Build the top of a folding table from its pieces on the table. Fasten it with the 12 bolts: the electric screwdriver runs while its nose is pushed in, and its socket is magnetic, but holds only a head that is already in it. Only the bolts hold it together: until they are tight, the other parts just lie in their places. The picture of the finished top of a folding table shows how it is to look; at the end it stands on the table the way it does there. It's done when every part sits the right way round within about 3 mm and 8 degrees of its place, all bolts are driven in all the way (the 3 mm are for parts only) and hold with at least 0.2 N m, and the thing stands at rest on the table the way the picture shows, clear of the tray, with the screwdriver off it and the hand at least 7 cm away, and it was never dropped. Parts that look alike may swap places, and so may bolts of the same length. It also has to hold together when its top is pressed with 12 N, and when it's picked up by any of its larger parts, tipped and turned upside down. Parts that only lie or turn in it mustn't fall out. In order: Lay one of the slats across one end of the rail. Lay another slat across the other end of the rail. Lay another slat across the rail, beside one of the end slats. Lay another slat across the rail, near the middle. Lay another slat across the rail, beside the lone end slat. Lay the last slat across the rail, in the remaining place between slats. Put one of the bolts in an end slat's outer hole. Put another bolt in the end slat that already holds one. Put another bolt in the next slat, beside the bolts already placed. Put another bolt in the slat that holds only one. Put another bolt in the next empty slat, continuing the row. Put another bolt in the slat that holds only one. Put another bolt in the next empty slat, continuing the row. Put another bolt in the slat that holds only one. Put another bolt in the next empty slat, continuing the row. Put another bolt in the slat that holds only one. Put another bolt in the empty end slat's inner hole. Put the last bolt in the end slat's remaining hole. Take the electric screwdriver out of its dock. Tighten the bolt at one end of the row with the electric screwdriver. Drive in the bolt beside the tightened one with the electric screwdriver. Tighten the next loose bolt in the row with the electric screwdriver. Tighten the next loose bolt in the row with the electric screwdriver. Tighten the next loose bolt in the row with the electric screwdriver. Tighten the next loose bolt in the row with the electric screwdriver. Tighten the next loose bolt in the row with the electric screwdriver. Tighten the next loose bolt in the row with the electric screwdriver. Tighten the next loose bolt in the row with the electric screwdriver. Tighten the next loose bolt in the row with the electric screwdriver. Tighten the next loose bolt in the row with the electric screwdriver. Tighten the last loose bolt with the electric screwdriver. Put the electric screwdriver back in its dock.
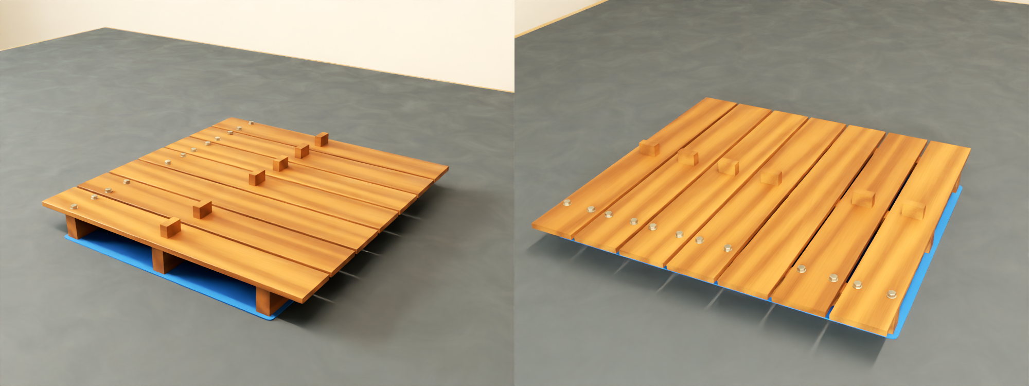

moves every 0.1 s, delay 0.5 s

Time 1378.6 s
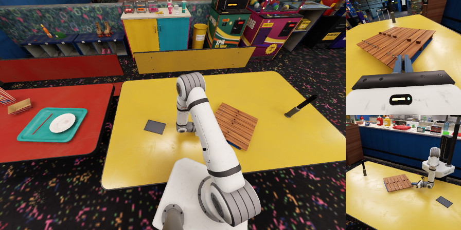C555 R568684352596526508506507400006e516577341 E522555

hold
hold
hold
hold
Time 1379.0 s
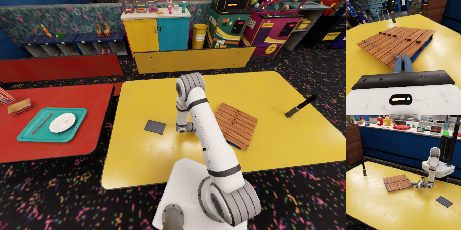C555 R568685352596526508506507400006e516577341 E522555

hold
hold
hold
hold
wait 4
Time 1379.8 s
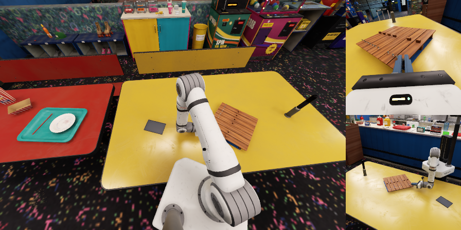C555 R568685352596526508506507400006e516577341 E522555

hold
hold
hold
hold
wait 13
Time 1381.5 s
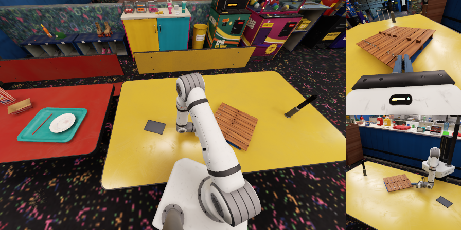C555 R568685352596526508506507400006e516577341 E522555

hold
hold
hold
hold
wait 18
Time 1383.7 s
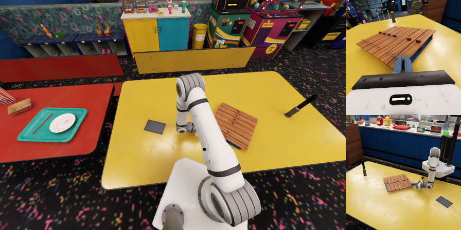C555 R568685352596526508506507400006e516577341 E522555

hold
hold
hold
hold
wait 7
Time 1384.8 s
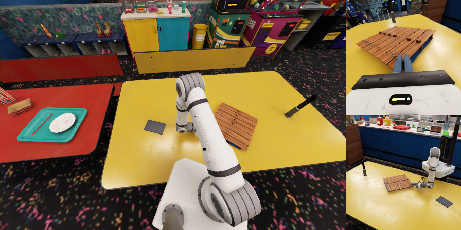C555 R568685352596526508506507400006e516577341 E522555

hold
hold
hold
hold
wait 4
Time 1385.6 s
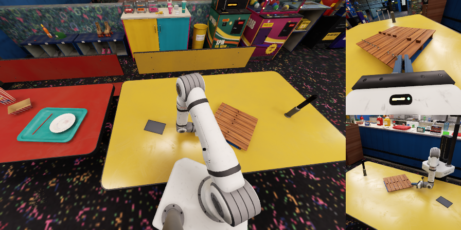C555 R568685352596526508506507400006e516577341 E522555

hold
hold
hold
hold
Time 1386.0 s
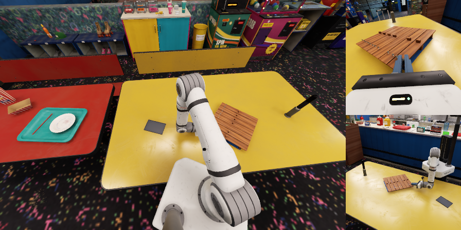C555 R568685352596526508506507400006e516577341 E522555

hold
hold
hold
hold
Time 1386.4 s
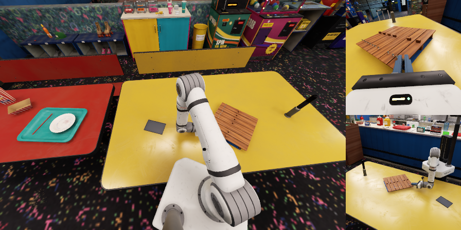C555 R568685352596526508506507400006e516577341 E522555

hold
hold
R500500500500500500515
R500500500500500500505
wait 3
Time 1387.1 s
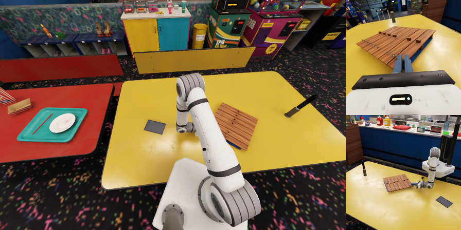C555 R568685352596526508506507400006e516577341 E522555

hold
R500499500
R500498500
R500496500
